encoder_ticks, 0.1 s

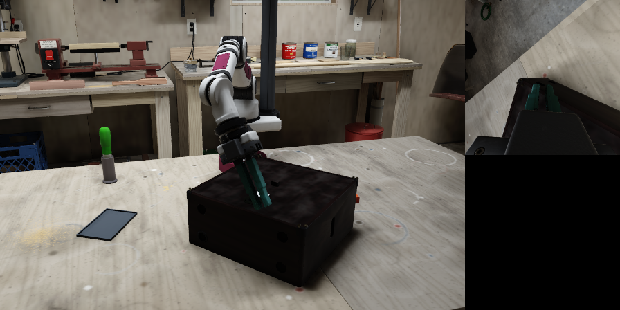R joints 22 55 52 14 64 -15, 616 -140 178, 48 26 -84, -49 -71 -50, 10. Camera 1333 -389 553, -91 24 -34, 26 97 0
2300,2675,2644,2206,2774,1874,10

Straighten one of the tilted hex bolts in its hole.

2291,2703,2634,2311,2740,1623,10
